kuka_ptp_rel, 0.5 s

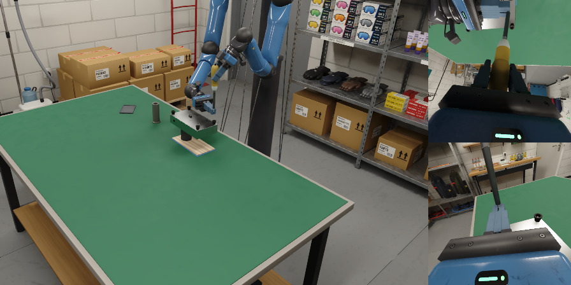R joints -30 21 49 101 -49 68, 520 226 207, 21 97 -9, 98 -21 0, 1. L joints 13 9 130 22 -105 -22, 529 233 379, 57 -25 -79, 37 93 -2, 39. Torso joints 790. Base. Camera 1665 1482 965, -60 -64 -48, -75 67 3

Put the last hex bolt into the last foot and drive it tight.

R: PTP_REL {A1 -0.01, A2 -0.03, A3 0.07, A4 -0.02, A5 0.01, A6 0.03}
R: GRIP(0.0)
L: PTP_REL {A1 0.14, A2 1.12, A3 0.64, A4 0.26, A5 -1.65, A6 0.59}
L: GRIP(0.0)
